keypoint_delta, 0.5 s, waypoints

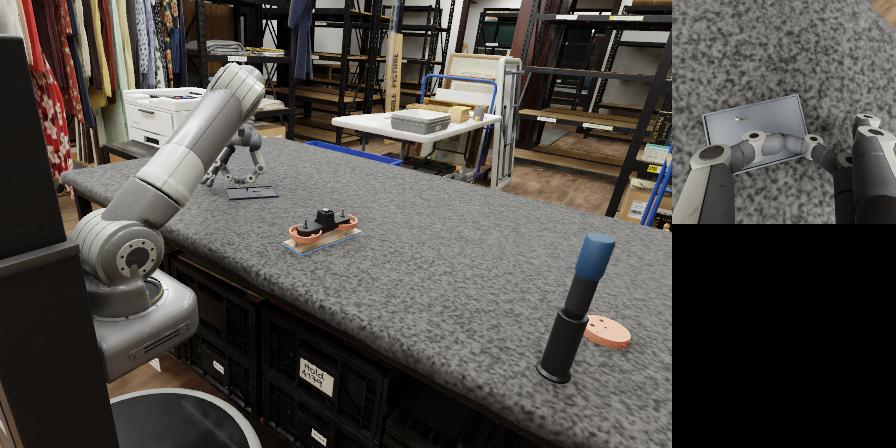R -268 394 1183, -2 92 -40, -99 -5 -9, 0, tips 0 -11 158, 30 102 174, 0 8 160, -30 94 176. Base. Camera 427, 3 40 92, 100 -7 0

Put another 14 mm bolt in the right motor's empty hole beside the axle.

R511487492492501503491501507t500509495i500506496m500485491r500500500
